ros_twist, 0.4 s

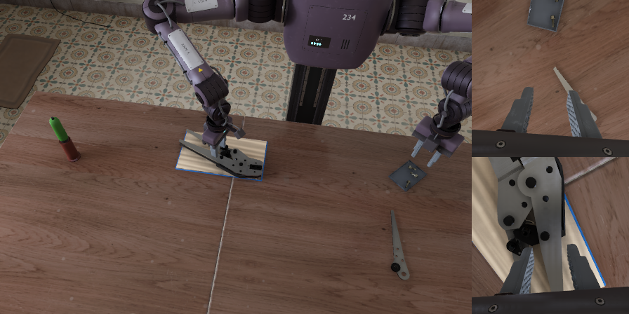R 362 -312 92, 0 1 -100, 92 -39 0, 38. L 424 291 255, 0 0 -100, 59 81 0, 38. Base. Camera 1149 -153 1170, -58 -7 -81, -14 99 1

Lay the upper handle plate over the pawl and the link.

right_twist: {linear: {x: 0.011, y: 0.000, z: 0.034}, angular: {x: 0.00, y: 0.00, z: 0.00}}
right_gripper: {position: 0.038}
left_twist: {linear: {x: 0.017, y: 0.001, z: -0.015}, angular: {x: 0.01, y: 0.00, z: -0.21}}
left_gripper: {position: 0.043}
cmd_vel: {linear: {x: 0.000, y: 0.000}, angular: {z: 0.000}}
